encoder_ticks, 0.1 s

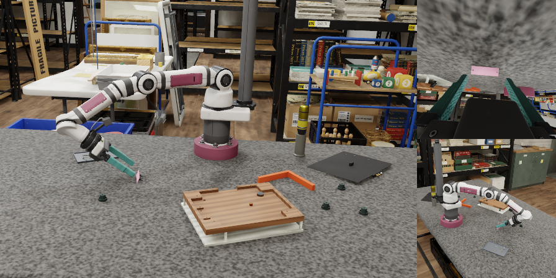R joints 54 82 36 -37 142 -34, 281 -269 40, -19 76 -62, -97 -23 1, 80. Camera 1596 27 608, -94 -3 -33, -5 100 4
2665,2986,2463,1631,3665,1658,80

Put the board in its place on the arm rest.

2661,2992,2465,1647,3648,1671,80
